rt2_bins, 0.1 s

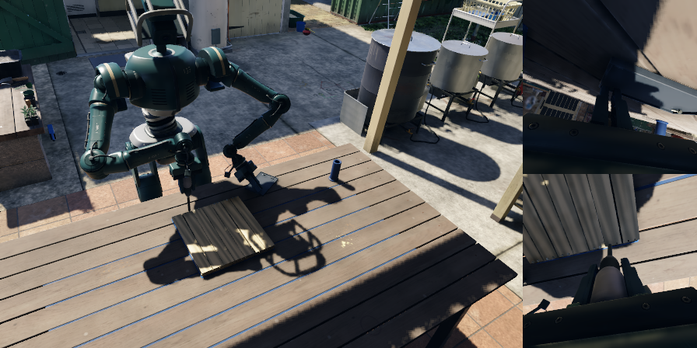R 371 -73 145, 1 0 -100, -6 -100 0, 34. L 383 258 22, 70 32 -64, -51 85 -13, 6. Base. Camera 1442 -494 1104, -64 46 -61, 54 84 6

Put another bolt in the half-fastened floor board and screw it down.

0 128 128 128 128 128 128 199 128 127 133 128 128 128 254 128 128 128
